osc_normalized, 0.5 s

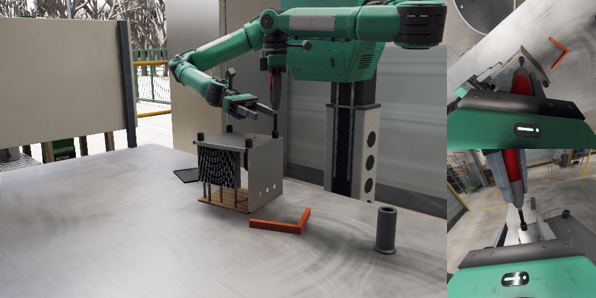R 465 47 251, 0 97 -24, 100 0 0, 64. L 464 99 304, 0 0 -100, 69 72 0, 34. Camera 1343 864 438, -64 -73 -24, -75 67 -3

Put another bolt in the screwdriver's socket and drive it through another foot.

[-0.005, -0.064, 0.025, 0.000, 0.000, 0.000, -0.17, 0.000, 0.004, -0.007, 0.000, 0.000, 0.000, 0.56]
